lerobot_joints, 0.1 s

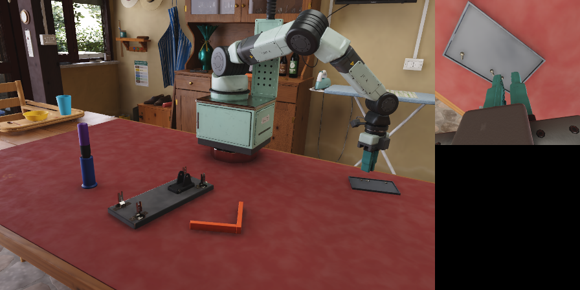R joints -63 68 43 87 -57 49 64, 4 513 827, -1 -1 -100, 90 -44 0, 13. Camera 1125 572 1240, -82 -47 -33, -51 86 2
{"j1.pos": -63.1, "j2.pos": 68.4, "j3.pos": 42.7, "j4.pos": 86.7, "j5.pos": -56.7, "j6.pos": 48.8, "j7.pos": 63.6, "grip.pos": 13}

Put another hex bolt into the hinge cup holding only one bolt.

{"j1.pos": -66.3, "j2.pos": 70.7, "j3.pos": 42.8, "j4.pos": 82.5, "j5.pos": -56.9, "j6.pos": 49.8, "j7.pos": 62.2, "grip.pos": 13}
